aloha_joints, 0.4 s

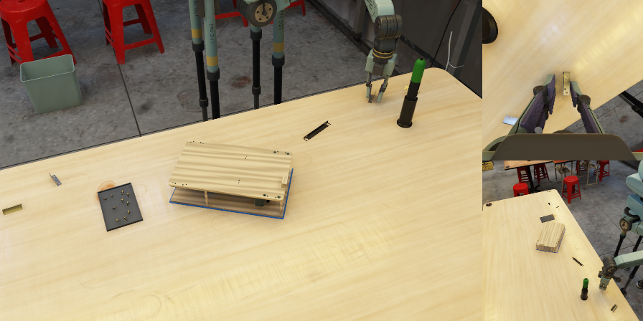R joints -96 108 97 113 76 77 -150, 573 294 785, 0 0 -100, -69 -73 0, 26. Torso joints 581. Base. Camera 1669 -549 1713, -70 23 -68, 33 94 -3
[-1.679, 1.884, 1.699, 1.971, 1.324, 1.336, -2.626, 0.22, 0.581, 0.000, 0.000, 0.000]

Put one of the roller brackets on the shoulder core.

[-1.679, 1.882, 1.703, 1.972, 1.328, 1.333, -2.629, 0.20, 0.581, 0.000, 0.000, 0.000]
